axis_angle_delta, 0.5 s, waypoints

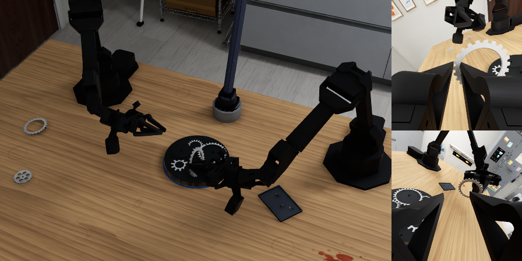R 360 -64 198, -10 98 -19, 82 19 54, 40. L 434 73 184, 1 -98 -22, -91 8 -41, 10. Camera 1323 502 1231, -66 -31 -68, -41 91 -1

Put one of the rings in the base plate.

right position: 3.4 1.1 -1.4; rotation: 0.22 0.35 -0.91 11.2; gripper: 4.0
left position: -1.9 -6.8 1.3; rotation: -0.55 0.84 0.06 21.9; gripper: 0.6
